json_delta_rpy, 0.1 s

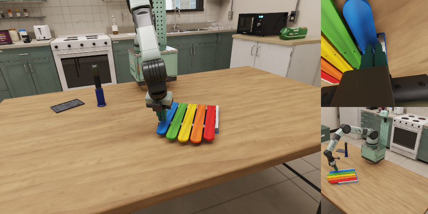R 503 -117 51, -28 19 -94, -56 -83 0, 6. Camera 1168 -337 431, -86 28 -43, 32 95 -4

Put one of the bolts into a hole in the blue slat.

{"arm": {"position": {"x": -0.2, "y": 0.1, "z": -1.3}, "grip": 0.00}}
